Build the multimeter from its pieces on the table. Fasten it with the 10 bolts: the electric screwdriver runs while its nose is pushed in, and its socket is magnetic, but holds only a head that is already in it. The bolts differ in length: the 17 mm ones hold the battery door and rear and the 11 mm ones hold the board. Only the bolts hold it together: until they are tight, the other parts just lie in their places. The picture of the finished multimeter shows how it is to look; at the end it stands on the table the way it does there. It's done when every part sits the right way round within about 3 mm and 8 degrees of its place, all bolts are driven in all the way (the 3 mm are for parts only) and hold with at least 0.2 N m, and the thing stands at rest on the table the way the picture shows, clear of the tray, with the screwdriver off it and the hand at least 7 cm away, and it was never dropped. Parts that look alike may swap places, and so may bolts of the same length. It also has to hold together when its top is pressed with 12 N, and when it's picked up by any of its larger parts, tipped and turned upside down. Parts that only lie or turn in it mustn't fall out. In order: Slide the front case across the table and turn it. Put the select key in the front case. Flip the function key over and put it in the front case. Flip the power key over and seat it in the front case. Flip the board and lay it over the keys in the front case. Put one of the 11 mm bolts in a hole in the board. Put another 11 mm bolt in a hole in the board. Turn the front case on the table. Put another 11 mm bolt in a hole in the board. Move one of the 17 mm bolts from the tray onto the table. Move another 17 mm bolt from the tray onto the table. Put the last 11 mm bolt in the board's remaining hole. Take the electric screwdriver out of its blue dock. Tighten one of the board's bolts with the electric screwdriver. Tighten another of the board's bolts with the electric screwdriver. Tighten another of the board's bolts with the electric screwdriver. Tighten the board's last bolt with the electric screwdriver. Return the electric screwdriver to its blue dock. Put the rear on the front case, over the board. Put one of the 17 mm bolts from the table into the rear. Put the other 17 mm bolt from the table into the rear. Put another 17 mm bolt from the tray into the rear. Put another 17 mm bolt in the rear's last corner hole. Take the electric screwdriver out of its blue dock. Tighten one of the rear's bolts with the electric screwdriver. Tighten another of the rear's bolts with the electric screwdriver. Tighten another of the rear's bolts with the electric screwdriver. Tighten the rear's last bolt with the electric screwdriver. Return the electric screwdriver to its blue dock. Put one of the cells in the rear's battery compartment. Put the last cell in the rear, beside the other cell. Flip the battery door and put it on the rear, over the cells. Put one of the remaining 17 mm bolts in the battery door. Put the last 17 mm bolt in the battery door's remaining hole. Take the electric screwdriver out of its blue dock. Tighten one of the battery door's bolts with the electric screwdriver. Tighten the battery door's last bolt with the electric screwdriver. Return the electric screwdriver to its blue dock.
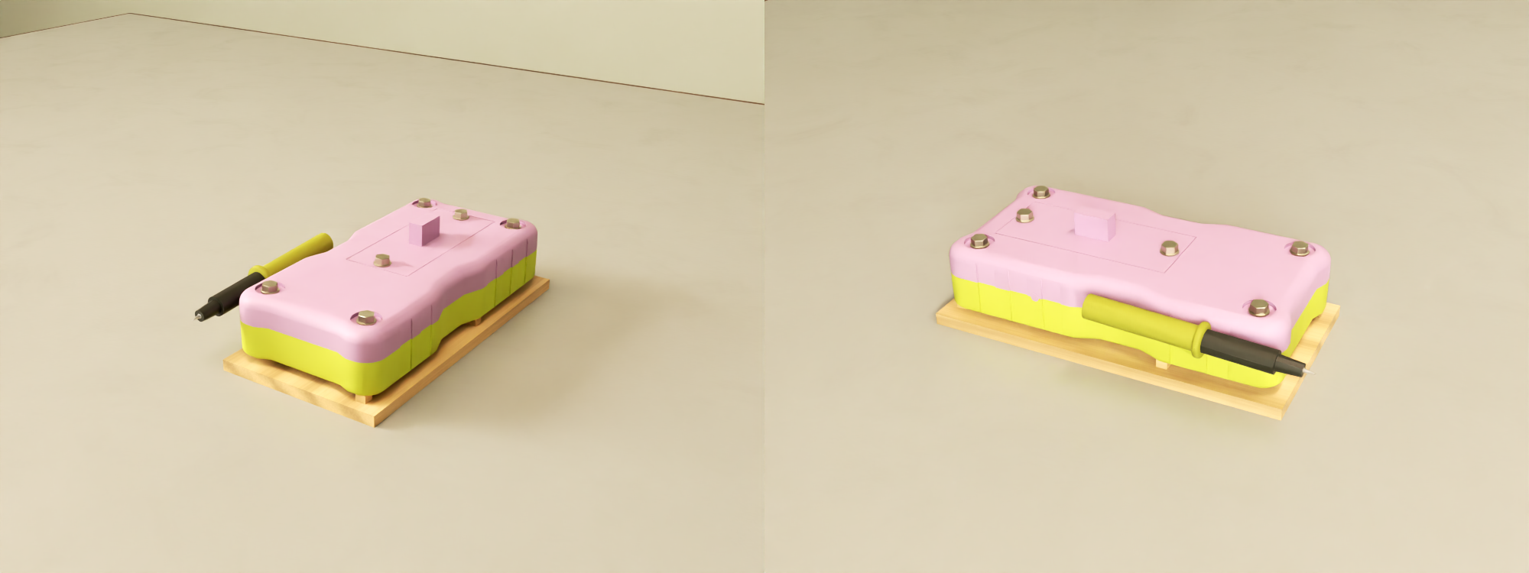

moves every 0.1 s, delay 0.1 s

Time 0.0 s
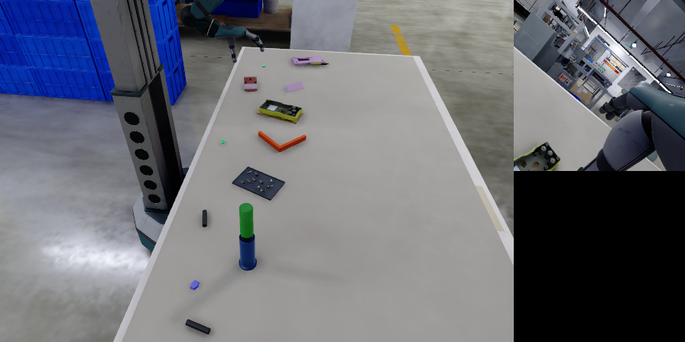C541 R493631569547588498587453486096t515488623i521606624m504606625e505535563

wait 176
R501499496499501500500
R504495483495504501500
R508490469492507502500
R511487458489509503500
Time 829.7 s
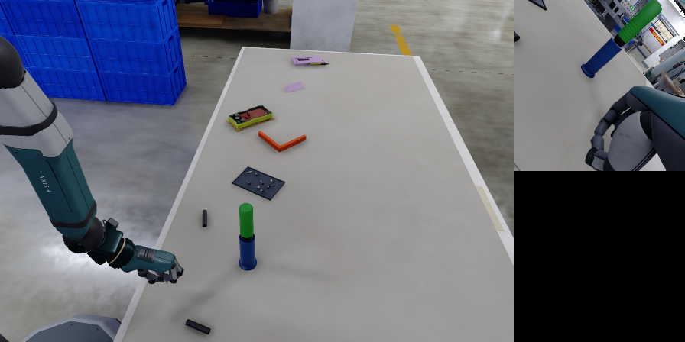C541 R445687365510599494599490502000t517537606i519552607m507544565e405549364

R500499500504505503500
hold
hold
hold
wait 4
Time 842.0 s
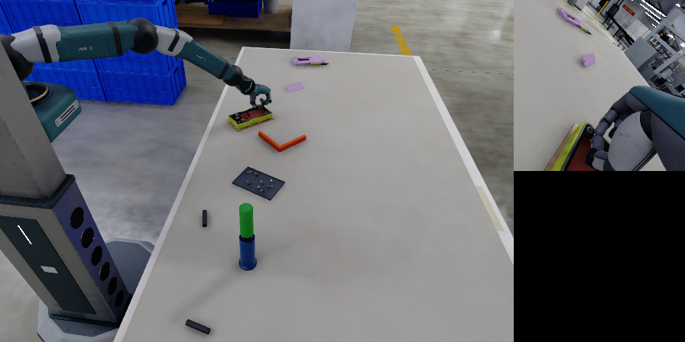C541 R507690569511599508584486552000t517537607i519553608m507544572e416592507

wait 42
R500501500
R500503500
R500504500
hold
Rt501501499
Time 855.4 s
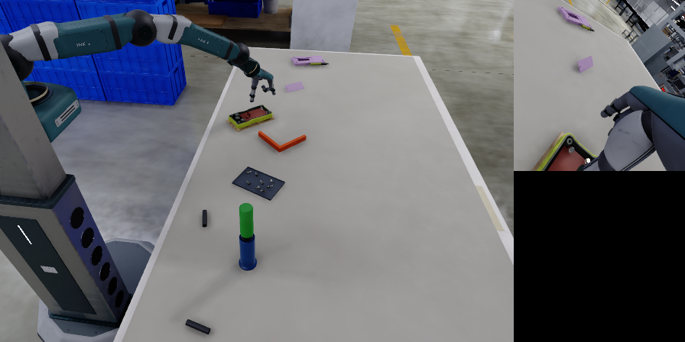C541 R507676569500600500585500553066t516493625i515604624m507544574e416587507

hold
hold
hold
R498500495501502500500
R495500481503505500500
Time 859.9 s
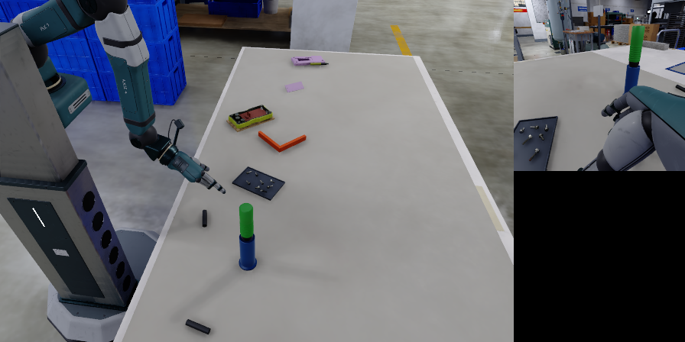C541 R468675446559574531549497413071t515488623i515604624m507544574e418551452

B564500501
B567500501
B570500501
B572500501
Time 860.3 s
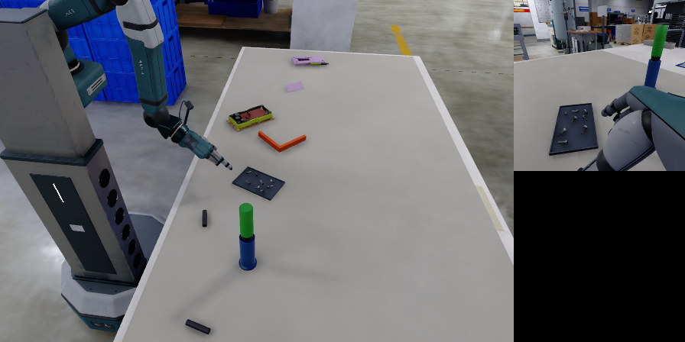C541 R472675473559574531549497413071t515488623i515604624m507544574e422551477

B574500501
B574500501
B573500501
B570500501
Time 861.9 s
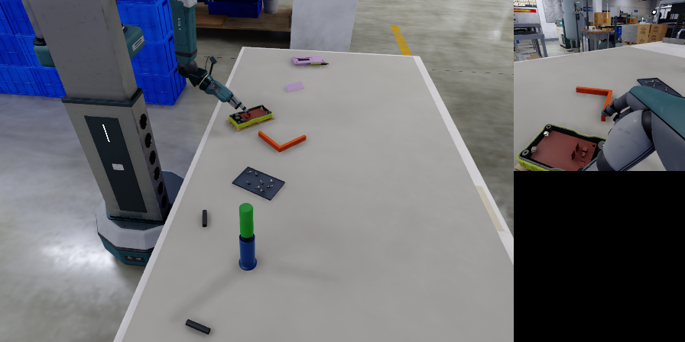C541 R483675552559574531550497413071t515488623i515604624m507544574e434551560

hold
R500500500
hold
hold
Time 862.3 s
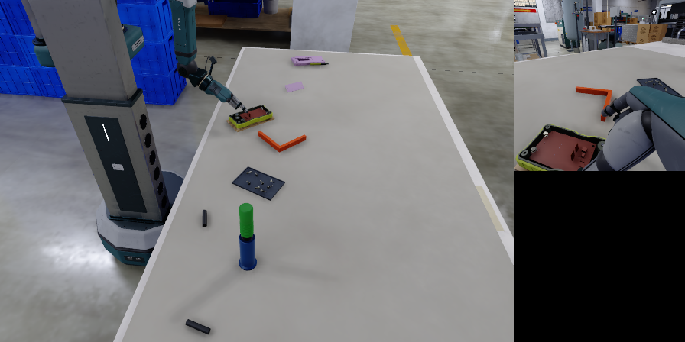C541 R483675552559574531549497413071t515488623i515604624m507544574e434551560

hold
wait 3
R499508497500501500500
R498517493500502500500
R499516493
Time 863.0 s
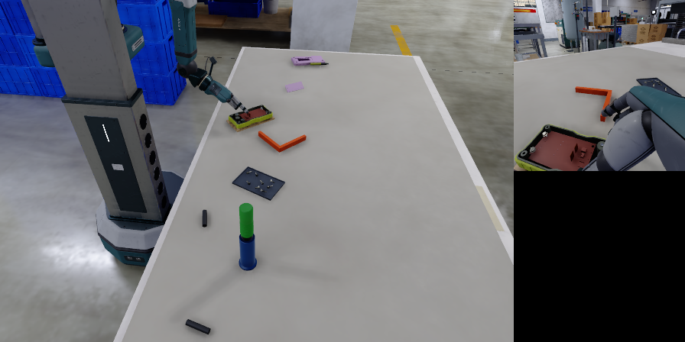C541 R483676552559574531549497413071t515488623i515604624m507544574e434552559

hold
hold
R499500500
hold
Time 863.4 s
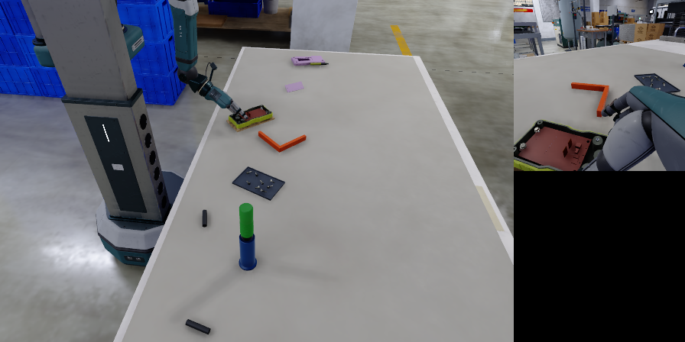C541 R483681550559574530548497412071t515488623i515604624m507544574e435556558

hold
hold
R502501501
R511505506501499500500
R519510511502498500500
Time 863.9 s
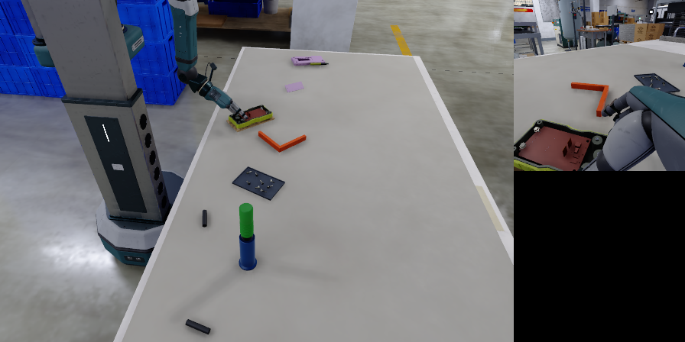C541 R483681550559574530548497412071t515488623i515604624m507544574e436556558

R522514513502497500500
R519517512502498500500
R511517507
R504515502
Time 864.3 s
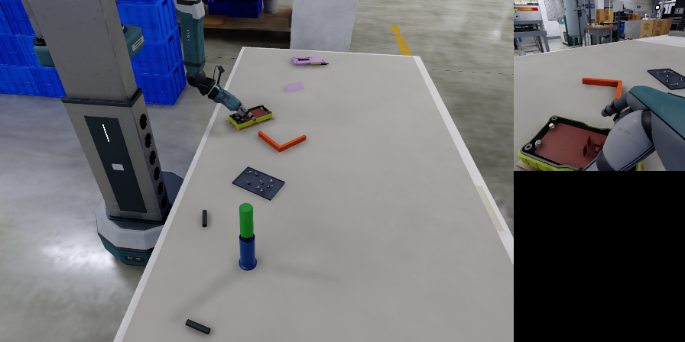C541 R491686554558574535551500414071t515488623i515604624m507544574e439562561

R500509500500500500500
R500504500
Rm500500501
Rt500516501i500487501
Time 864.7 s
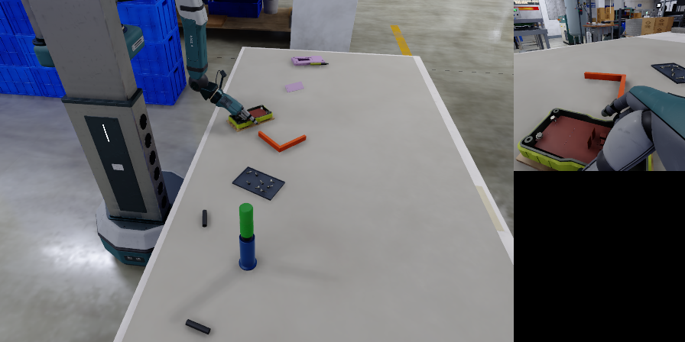C541 R492690555558573535551500414071t515488623i515604624m507544574e440566561

hold
Rt500513500i500488500
Rt500511500i500490500
Rt500503500i500499500
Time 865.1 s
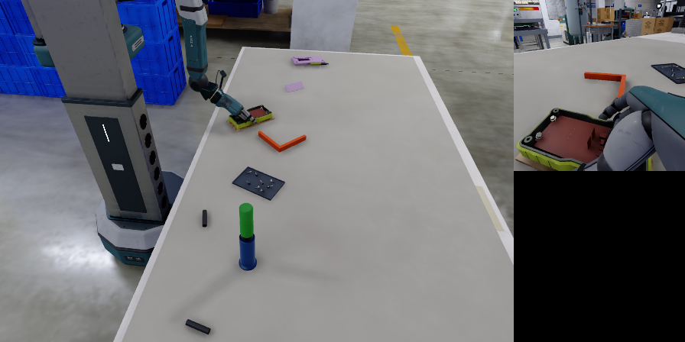C541 R492690555558573535551500414051t516501624i515591626m507543574e440566561

Rt500509501i500495501m500500499
Rt500514500i501489500m500500497
Rt500518499i501484499
Rm500500497
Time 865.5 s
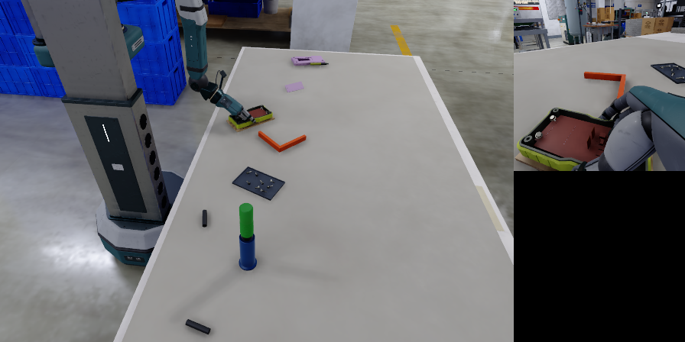C541 R492690555558573535551500414045t516506625i515587626m506544574e440566561

Rt501517499m500500497
Rm500500497
Rm500500497
Rm500500497
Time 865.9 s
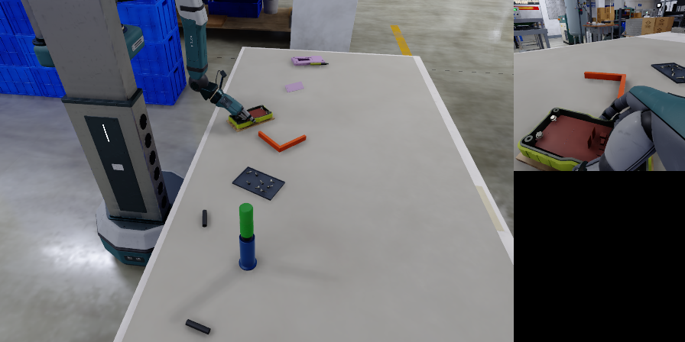C541 R492691555558573535551500414043t515507624i515586626m506544570e440566561

Rm500500497
Rm500500497
Rm500500497
Rm500500497
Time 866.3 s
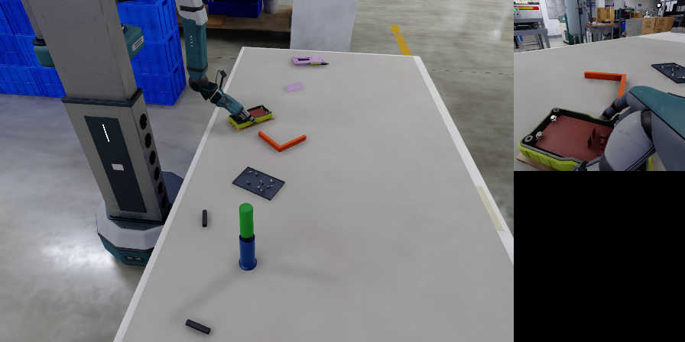C541 R492691555558573535551500414043t515507624i515586626m506544566e440566561

hold
R500500500499499501500m500501498
R501499501497497504500
R502499501495495507500
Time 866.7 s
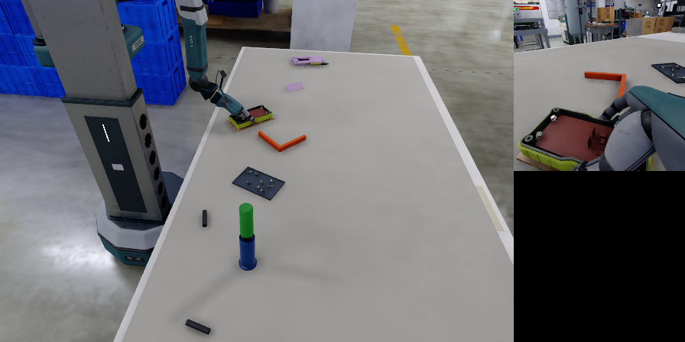C541 R492691555558573535551500414043t515507624i515586626m506545563e440566561

R502498501494493508500
R503498502494493508500
R503498502494492508500t500517498i502484499
R503497503494492508500
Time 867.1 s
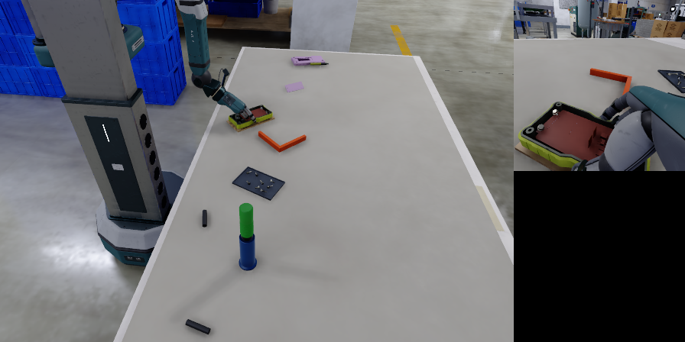C541 R492690555548581534558500418043t516508625i515586625m506546562e439562562

R503498503494492508500
R503499503494491507500t499517499i501482499
R503499503494491506500t499518499i501482499
R503500504494491506500t499518499
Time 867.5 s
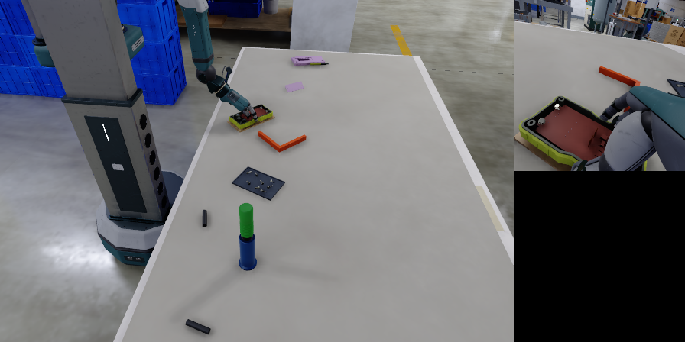C541 R493690555534589531568500426043t517508624i515587625m506546562e438558563

R503500504494490506500
R503500505494490506500
R503499505494490505500
R503499505494490505500
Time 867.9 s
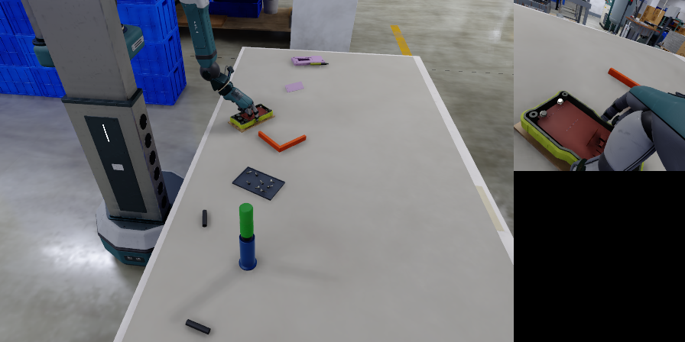C541 R493690556524593527575500434043t518508625i513587625m506546562e438556564

R503499505494489505500
R503500505493489504500
R502500505493489504500
R502500505494490504500
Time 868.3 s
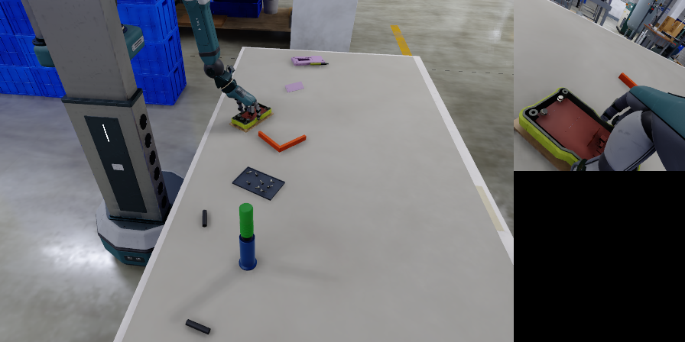C541 R494690557513597520584500446043t518508625i514587625m506546562e437555565

R503500505494490503500
R503500505493489503500
R503500505493489503500
R502500505493489502500
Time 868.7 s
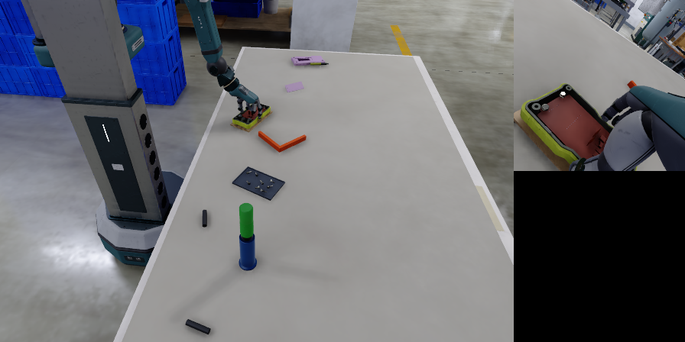C541 R494690558505599512592500460043t520508625i514587625m506546562e437554566

R502500506493489502500
R502500506494489502500
R502500506494490501500
R502500505493489501500
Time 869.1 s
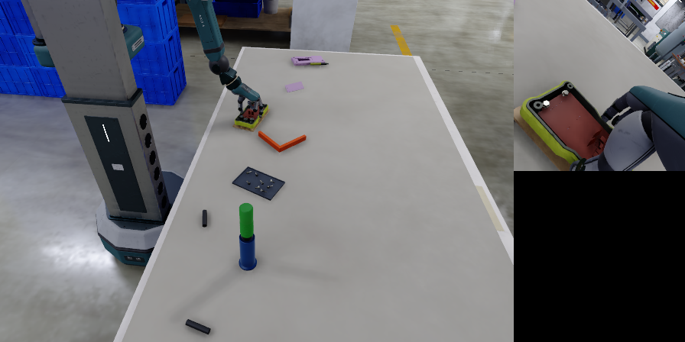C541 R495690559500600502597500474043t519508625i514587625m506546562e438554568

R502501505493489501500
R502501506493489501500
R501501506493489501500
R501500506493489500500
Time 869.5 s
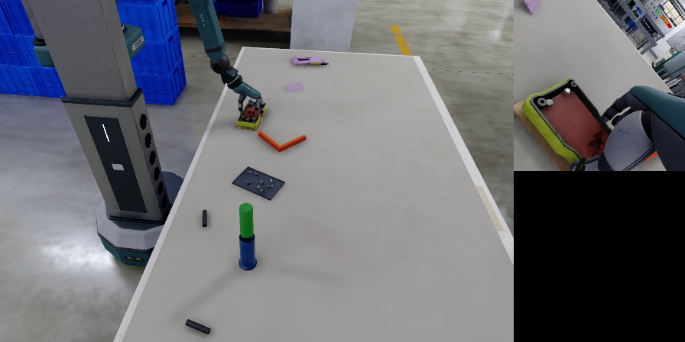C541 R495690559499600494599500487043t519509625i513587625m506546562e438554569

R501500506493489500500
R501500506493489500500
R501501505492489499500
R501501505492489499500
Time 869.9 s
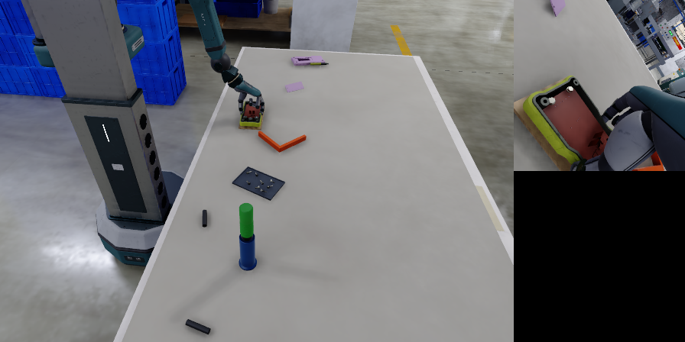C541 R496690561501598483600500504043t518509625i513587625m506546562e438554570

R500501505493490499500
R501501506493490499500
R501501506492490498500
R500501505492489498500
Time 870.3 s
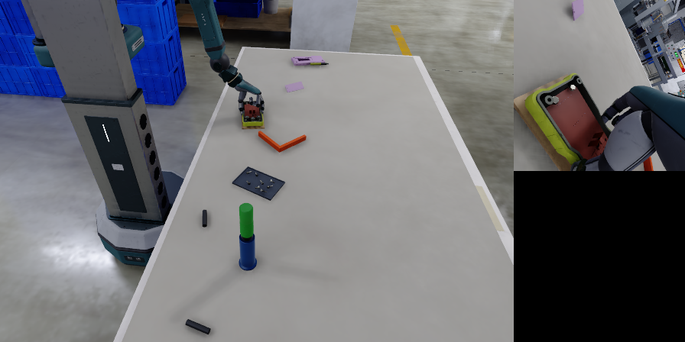C541 R496690562505596473598500518043t518509625i513587625m506546562e439554572

R499501505492490498500
R500502505492490498500
R500502506493491497500
R500502505494493497500
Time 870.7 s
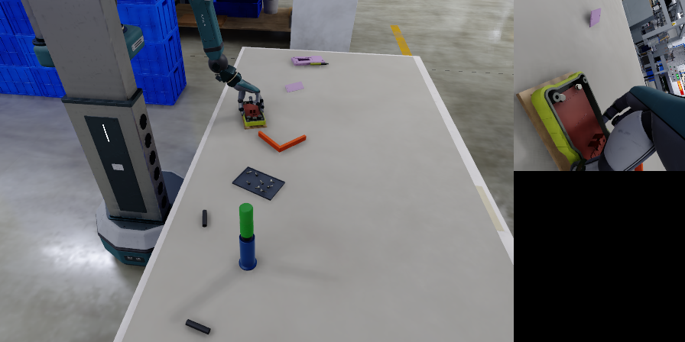C541 R496690562511593464595500530043t519508624i513588625m506546562e439555573

R500501504
R500501502499498500500
R501500502
hold
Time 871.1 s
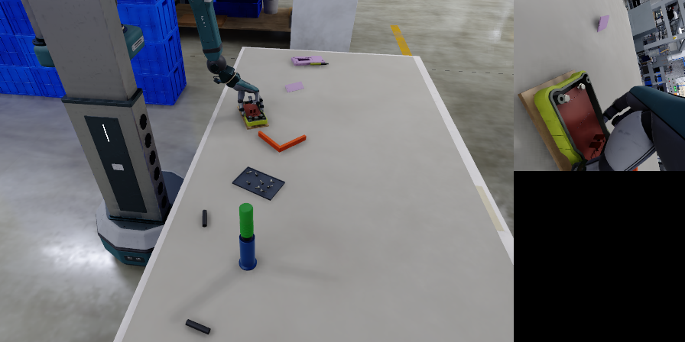C541 R496690563517590459593500537043t517509624i514587625m506546562e440556574

Rt500515499i502485500
Rt500506500i501493500m500499501
Rt500499500i500501500
Rt500497500i500503500m500500501
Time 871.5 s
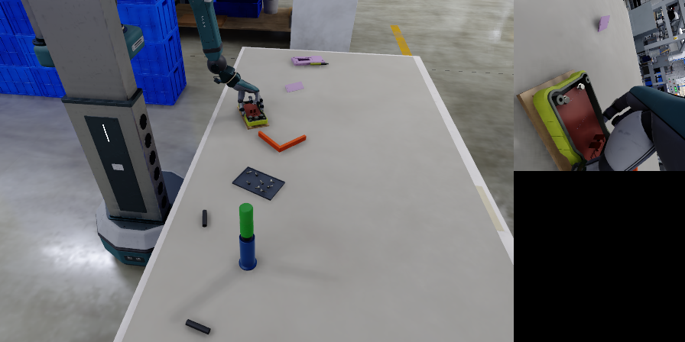C541 R497690563517590459593500538043t517508624i514587625m506545563e440556574

Rt500496500i500505500
Rt499491500i500510500m500499504
Ri501507500m500499507
Rt499495500i501503500m500499507
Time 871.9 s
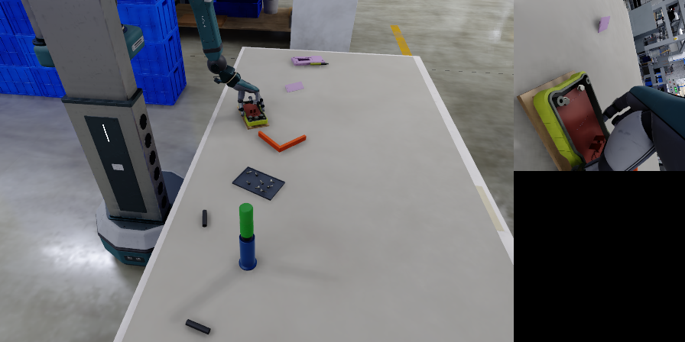C541 R497690563517590459593500538049t517504625i514591625m506545564e440556574

R499500500i501499500m500500506
Rm500500504
R500499500t500496500i500503500
R500489500t500492499i500508499
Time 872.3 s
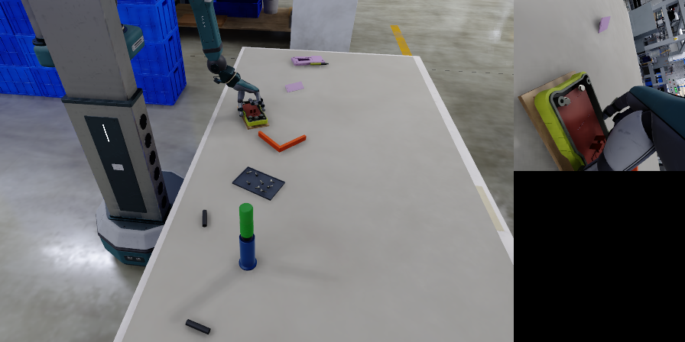C541 R496690564517590459593500538058t515497625i515596625m506544573e440556574

R500476500t500497500i500503500m500500501
R500469500t500495499i500505499
R500470500
R501480500
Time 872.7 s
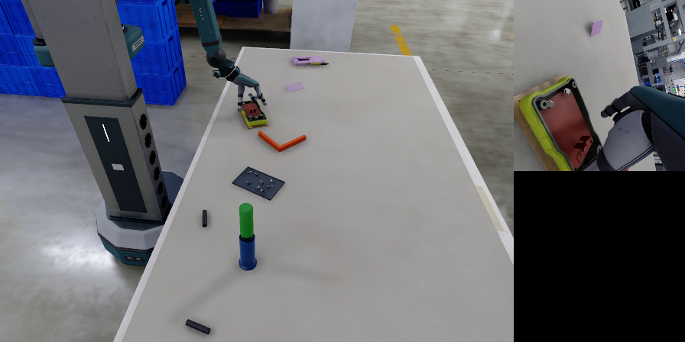C541 R497684564517590459593500538066t515491624i515602625m506544574e436549575

hold
R500499499
hold
hold
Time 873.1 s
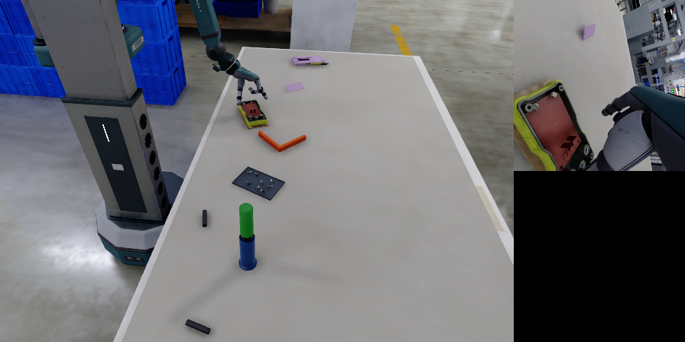C541 R497677564517590459593500538071t515488623i515605624m506544574e434545575

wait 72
R503500504t500513501i500487501
R511500516502499500500t500516500i500483499
R519500529504498501500t500514498i500486496
R526500539505498502500t500510493i501486483
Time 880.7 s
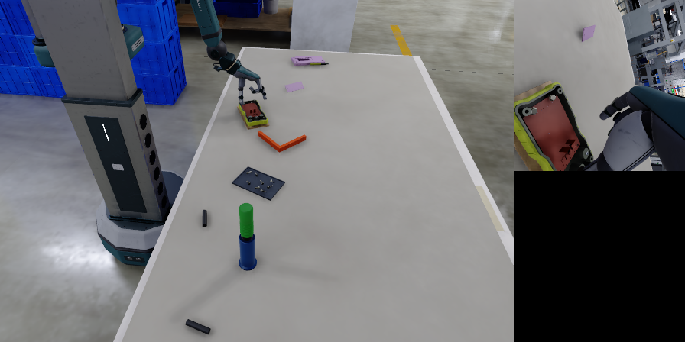C541 R499677566517590460592499539054t515499624i515593625m506544574e434545576

R529499545506498502500t500512485i501488485
R530499547506498502500t500510485i501490489
R530499547506498502500t501511490i501491497
R530499548506499503500t501511496i501488500
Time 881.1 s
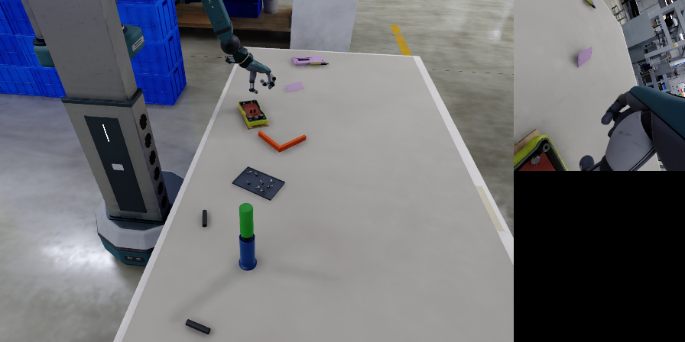C541 R510677583516594468591499541030t516515611i516576608m506544574e437548585

R530499548506499503500t501511499i501490500
R530499548506499502500t501509500i501495500
R530499548506500502500t501506500i501497500
R531499547506500503500t500504500
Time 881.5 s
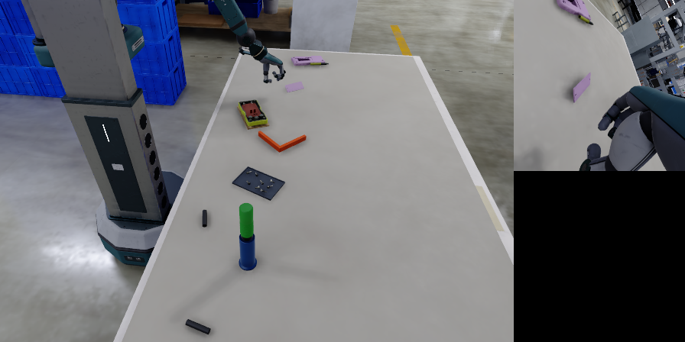C541 R523677602512596476590499543012t517527607i518564608m506544574e440555593

R530499546505500503500t499497498i500496498m500500499
R528499544505501502500t500503497i501491496m500500497
R523499537504501502500t501509495i502488494
R513500521t501508497i501492496m500500497
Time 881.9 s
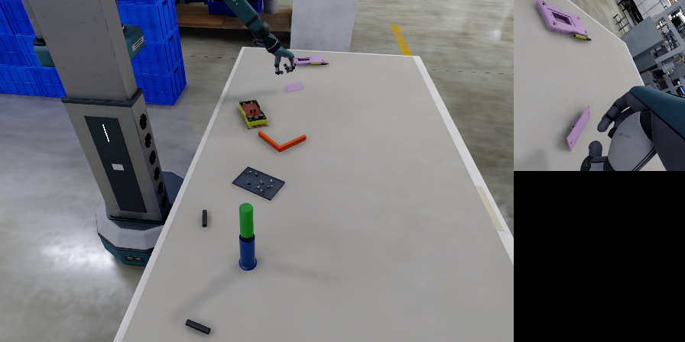C541 R535677621507598484591500542007t517529605i518559606m506544573e442565601

R504500508t500498502i498508503m500500502
Ri498511505m500500502
Rt500495503m500500502
Rm500500502
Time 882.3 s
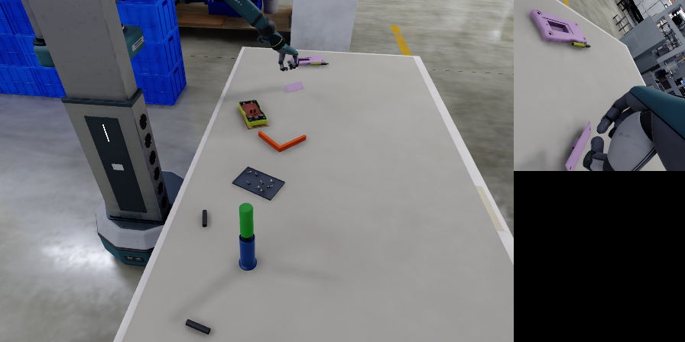C541 R539677626506599485591501542004t517533605i518560606m506543573e443570603

B497500500
Rm500500501 B491500500
B484500500
B477500500
